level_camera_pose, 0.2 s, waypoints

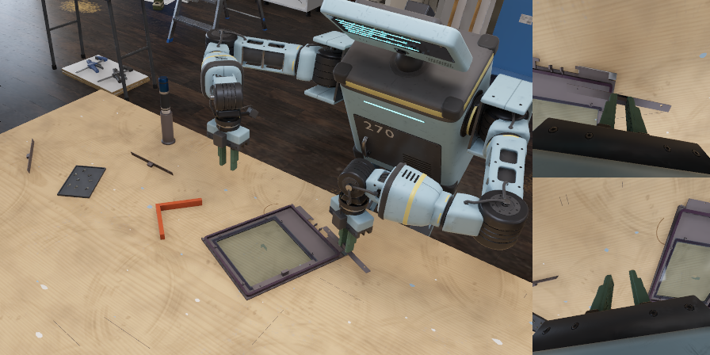R -74 857 1222, 0 100 -1, 81 0 -59, 29. L 236 921 976, 1 100 1, 50 0 -86, 17. Base. Camera 989, 2 59 80, 100 -4 0
R481714555500600499581500441029 L559730494501600501550500414017 B500500500

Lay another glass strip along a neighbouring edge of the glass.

R482714556500600499581500441029 L548730502501600500551499414000
